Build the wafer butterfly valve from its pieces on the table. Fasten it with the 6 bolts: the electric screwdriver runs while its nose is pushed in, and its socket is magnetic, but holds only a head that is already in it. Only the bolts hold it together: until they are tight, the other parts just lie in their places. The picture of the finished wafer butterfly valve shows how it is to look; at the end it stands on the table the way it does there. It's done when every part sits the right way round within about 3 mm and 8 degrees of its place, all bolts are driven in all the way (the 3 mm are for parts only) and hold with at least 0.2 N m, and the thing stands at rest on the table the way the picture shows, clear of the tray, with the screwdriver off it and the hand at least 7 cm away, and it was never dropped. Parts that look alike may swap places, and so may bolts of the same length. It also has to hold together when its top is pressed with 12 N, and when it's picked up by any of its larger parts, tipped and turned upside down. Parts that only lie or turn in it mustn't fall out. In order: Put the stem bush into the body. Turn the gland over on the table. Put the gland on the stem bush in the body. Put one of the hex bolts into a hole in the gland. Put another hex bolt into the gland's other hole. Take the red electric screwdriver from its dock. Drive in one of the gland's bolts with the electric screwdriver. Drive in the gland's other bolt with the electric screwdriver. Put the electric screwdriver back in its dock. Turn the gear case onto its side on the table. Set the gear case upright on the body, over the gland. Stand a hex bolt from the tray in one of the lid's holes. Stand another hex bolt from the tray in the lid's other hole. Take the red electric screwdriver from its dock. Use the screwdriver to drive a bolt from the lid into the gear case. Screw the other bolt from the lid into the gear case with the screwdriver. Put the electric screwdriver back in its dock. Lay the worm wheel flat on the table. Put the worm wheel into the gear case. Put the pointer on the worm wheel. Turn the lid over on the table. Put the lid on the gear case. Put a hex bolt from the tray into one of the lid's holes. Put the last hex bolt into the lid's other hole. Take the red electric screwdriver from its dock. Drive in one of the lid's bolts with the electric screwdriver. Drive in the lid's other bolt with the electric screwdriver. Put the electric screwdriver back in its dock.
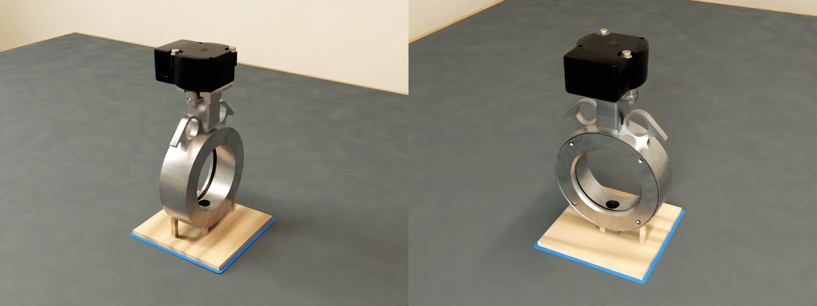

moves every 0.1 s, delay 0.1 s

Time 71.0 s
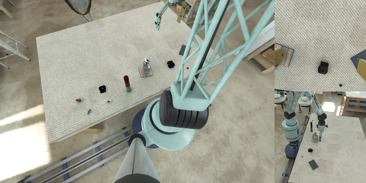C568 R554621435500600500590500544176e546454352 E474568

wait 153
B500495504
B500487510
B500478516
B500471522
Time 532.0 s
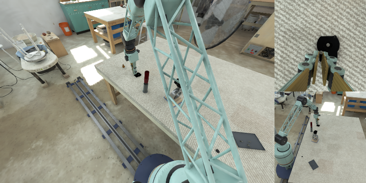C550 R490659450512599507549500413008e509501357 E512550

hold
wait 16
R500501500
hold
R500502500
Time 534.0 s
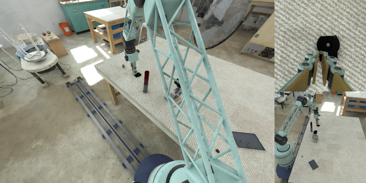C550 R490659450512599507549501413008e509502357 E512550

hold
R500502500
hold
R500502500
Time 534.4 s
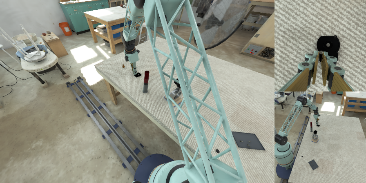C550 R490660450512599507549500413008e509502357 E512550

hold
hold
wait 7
R500501500500500500509
hold
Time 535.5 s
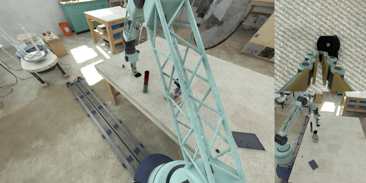C550 R490660450512599507549501413008e509502357 E512550

hold
hold
hold
hold
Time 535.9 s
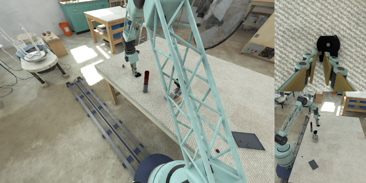C550 R490660450512599507549500413017e509502357 E512550

R499498500
R499491499
R499485499
R499485499
R499490500
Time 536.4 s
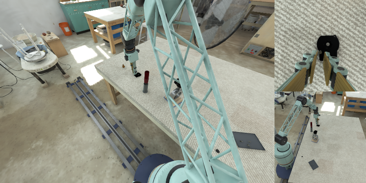C550 R489657450512599508549501413017e509500356 E512550

R500495500
hold
hold
hold
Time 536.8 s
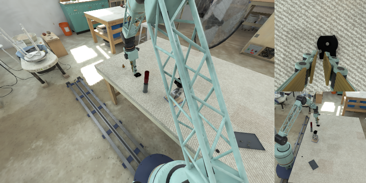C550 R489654450512599507549501413017e510499355 E512550

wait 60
R500499500
R500496500
R500492500e500491500
R500488500
R500484500e500483501
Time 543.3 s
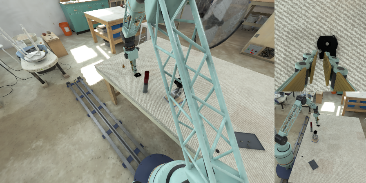C550 R489653450512599507549501413017e510499354 E512550

R500483499e499480501
R500477500e499475502
R500476500e499474502
R500474500e499472502
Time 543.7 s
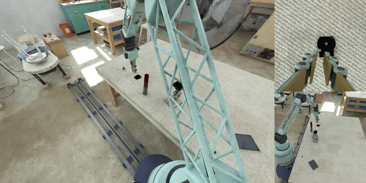C550 R489653450512599508549501413017e510498354 E512550

R500470500e499468502
R500468500e499464503
R500466500e498460505
R500464500e498456506
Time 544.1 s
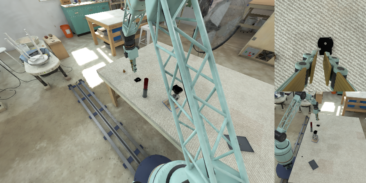C550 R489650450512599508549501413017e510497353 E512550

R500462501e497453509
R500462501e496449511
R500463500e495445514
R500463500e494442517
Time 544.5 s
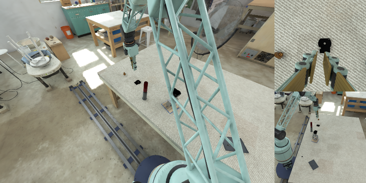C550 R489644450512599508549501413017e511492351 E512550

R500462501e493438519
R500462501e492435522
R500464501e491433525
R500466501e490431527
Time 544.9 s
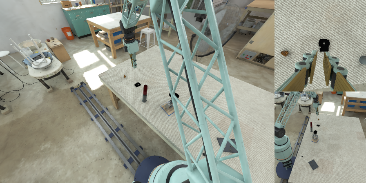C550 R489637450511599509549502413017e512490348 E512550

R500468501e489429529
R499470500e489429531
R499473500e488428533
R500475501e488429534
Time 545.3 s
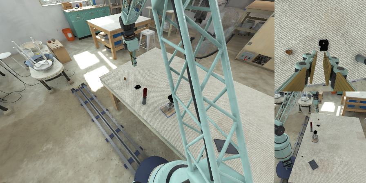C550 R489632450511599509549502413017e512488346 E512550

R500478501e488431535
R500481501e488434535
R500485501e488437534
R500489501e488442533
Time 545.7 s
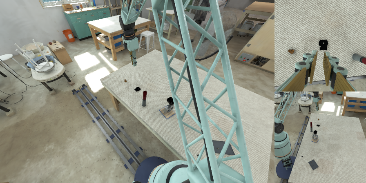C550 R489632450511599508549502413017e512487346 E512550

R500492500e489447532
Re489454530
R500499501e490461527
Re491467524
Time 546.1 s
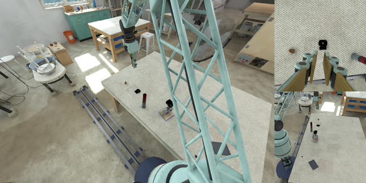C550 R489638450512599508549501413017e512491349 E512550

Re493472520
Re494477516
Re495482512
Re497487508
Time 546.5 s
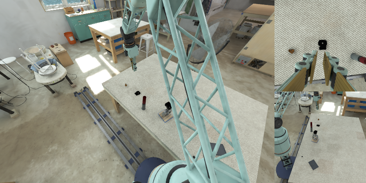C550 R489648450512599507549500413017e510496353 E512550

hold
hold
hold
hold
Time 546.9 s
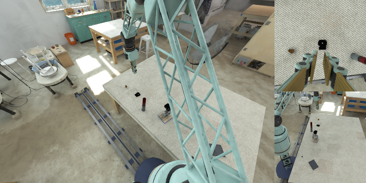C550 R489654450512599507549500413017e509499355 E512550

hold
hold
hold
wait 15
R500497499
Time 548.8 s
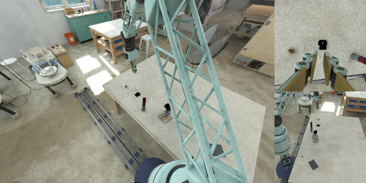C550 R489654450512599507549501413017e510499355 E512550

R502490499500500499500
R508484497500500498500
R519483494499498497500
R530484492498497495500
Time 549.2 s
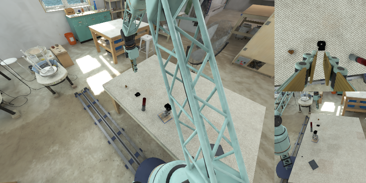C550 R492649449514599507550500413017e510496353 E512550

R538484490497497494500
R543486487496497492504
R547489485496496491500
R548492483496496490500
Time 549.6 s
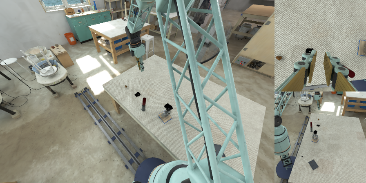C550 R509643444522597505554492416021e516490349 E512550

R548497481495496490497
R547501480494496490500
R546506480493497490500
R544510479492497489500
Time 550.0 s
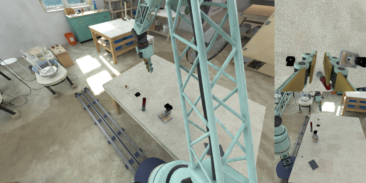C550 R529642436533594501558480421018e522486347 E512550

R543514479491496489500
R542517480491496490500
R542519478490497490500
R541520476490497491505
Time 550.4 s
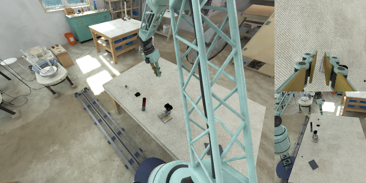C550 R546647428544590493559466427018e527489351 E512550

R537522475490496491500
R536522474490496491500
R536521475489495491497
R537520474488495491500
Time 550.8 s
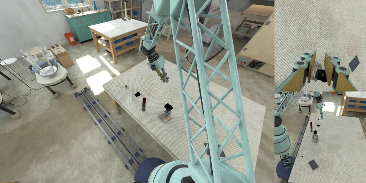C550 R565657416555581483558447438023e530495357 E512550

R538519473489495492500
R539519472489495492500
R539518472488495492500
R537519471487495492500
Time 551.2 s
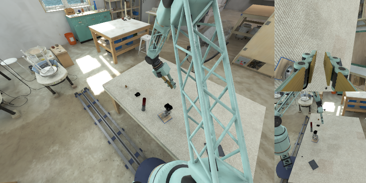C550 R582666404565572474556432453021e534503364 E512550

R537517471487494492500
R538515469487494492500
R538514470486494493505
R538514470485493493503
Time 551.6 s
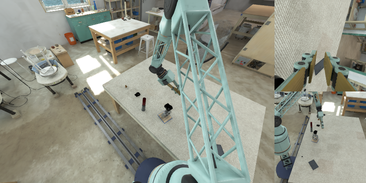C550 R598673391574559468552420472021e539513371 E512550

R537514470485493493500
R535513469485492493500
R535512467484492494500
R535510466484492495500
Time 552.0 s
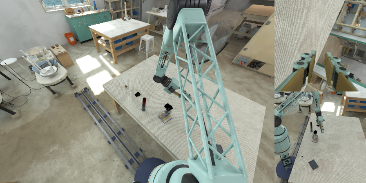C550 R614678377582545465547412496024e545524378 E512550

R534510467484491496500
R532510468483491496500
R529511469483492496500
R528511470484492497503
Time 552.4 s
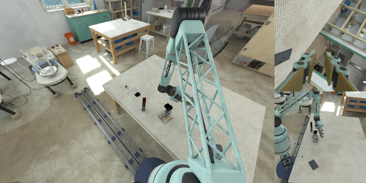C550 R629683363588532466541412524024e553536383 E512550

R527511470484491498500
R525511470483491498500
R523512472483491499500
R521513473484491500500
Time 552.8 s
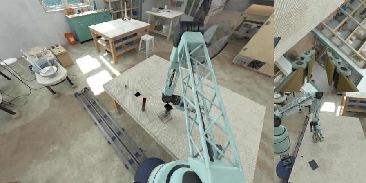C550 R640687350593523471535420550027e562549388 E512550

R520514472484491501500
R517516473484490502500
R514518472484491502500
R512522471484492503505
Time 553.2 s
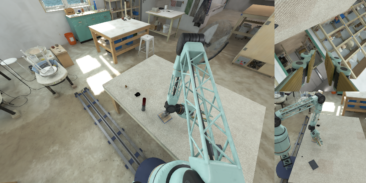C550 R648694338596519480528436572026e571563391 E512550

R510526469484492504500
R507529466484493504504
R502531464485494505500
R499533463485494506500
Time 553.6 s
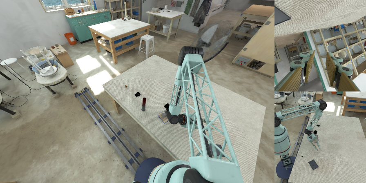C550 R652705324597520487521457588031e581583393 E512550

R497533461485495506500
R496533460486496506500
R493532461487496507500
R493529462487496507500
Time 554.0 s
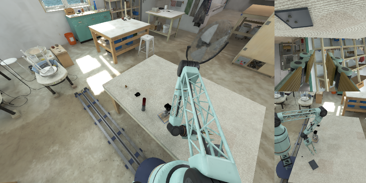C550 R651720307596526490516479597030e587607392 E512550

R496529464488497507500
R500528469490498506503
R502524476493499505500
R504520484496500504500
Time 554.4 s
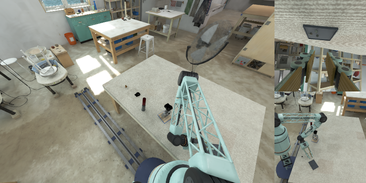C550 R649731294594532490512495599030e593627388 E512550

R506516492
R506511497
R503505499500500501500
R501501500
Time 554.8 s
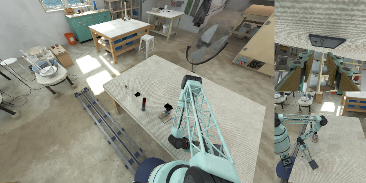C550 R652738289593534489512499599034e602634384 E512550

hold
hold
hold
hold
hold
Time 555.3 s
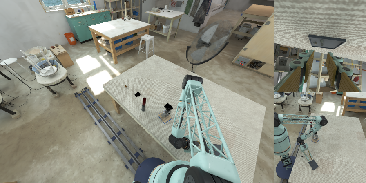C550 R652738289593535489512499599033e603634384 E512550

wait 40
R500501500500500500488
R504506499500499500500
R508511498500498500481
R509513499500497500500
R507511500500497500500
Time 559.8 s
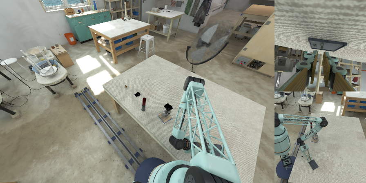C550 R654742289593534491510500599014e607636382 E512550

R505509499
R504507498499498500500
R503505499
R502503500500498500500
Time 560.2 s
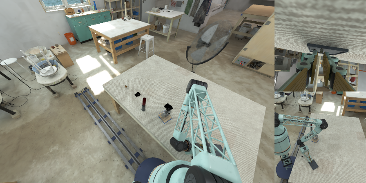C550 R656745288594534492508501600014e613641378 E512550

R501502500
R501502500
R501502500
R501501500
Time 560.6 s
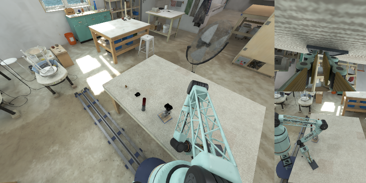C550 R657746288594534494506501600014e615643377 E512550

R501501500
R501502500
hold
hold
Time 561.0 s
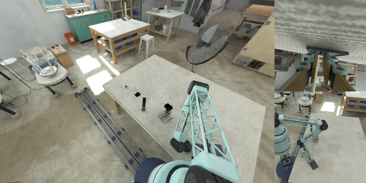C550 R657747288594534494506501600014e616643376 E512550

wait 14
R500500500500500500493
hold
hold
hold
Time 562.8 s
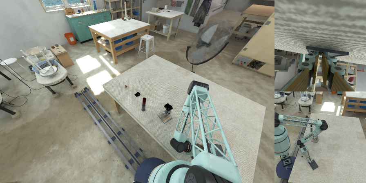C550 R657747288594534494506501600008e616643376 E512550

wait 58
R500495500
R501486500
R504476505501501499500
R507469513502502497500
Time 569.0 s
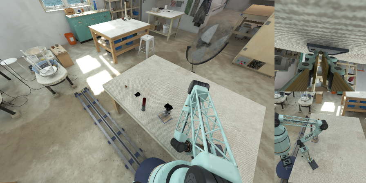C550 R657744288594534494506501600008e616641376 E512550

R511466522502502495500
R514464528502503493500
R515464531503504493500
R513465532504504493500
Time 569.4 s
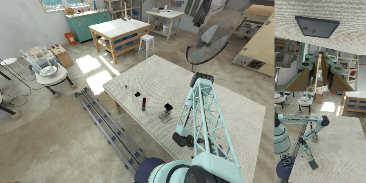C550 R662730297595529492509497600008e615623381 E512550

R513465532504505493500
R513463532504505493500
R511461532505505493500
R509460533505505494500
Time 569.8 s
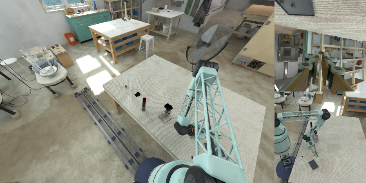C550 R668714311597521487516490598008e611599384 E512550

R506462532505506495500
R504463529505507495500
R499469524504508497500
R494477521503509498500
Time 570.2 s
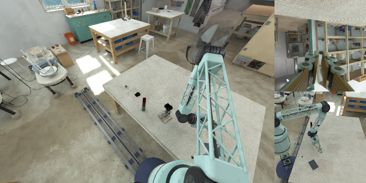C550 R671697324596515478524481595008e605575385 E512550

R488485518502509500500
R482493516502511502500
R474499518502512504500
R465506523503513507500
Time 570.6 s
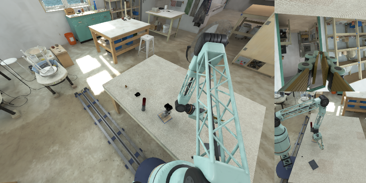C550 R666690333592516465538478590008e595560385 E512550

R460510526504513510500
R460511527505512511500
R462511529506510512500
R463511529507508512500
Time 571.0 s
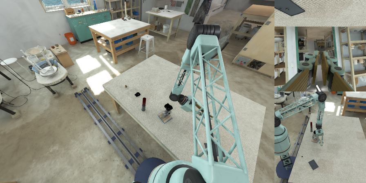C550 R649693344582528450556479580008e580551386 E512550

R463510530507507512500
R463509530507506511500
R464508532508505511500
R464508532508504512500
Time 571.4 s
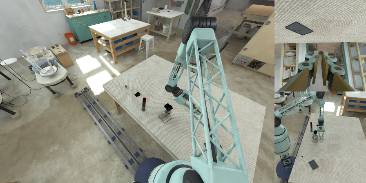C550 R635697355572543446566482573008e570543385 E512550

R465508533507503512500
R466507534507503511500
R467507534508503510500
R466506534508502510500
